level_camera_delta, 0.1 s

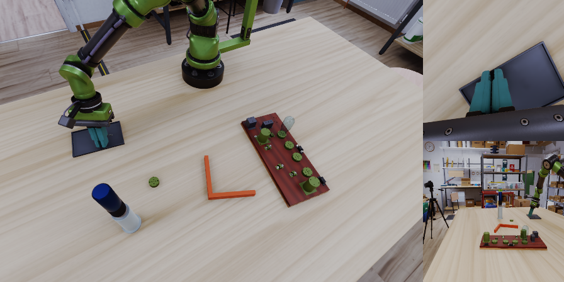R -293 562 365, 0 96 -27, -100 0 -2, 6. Camera 588, 6 83 56, 100 -7 0

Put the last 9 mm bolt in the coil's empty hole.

R513482493491496499494
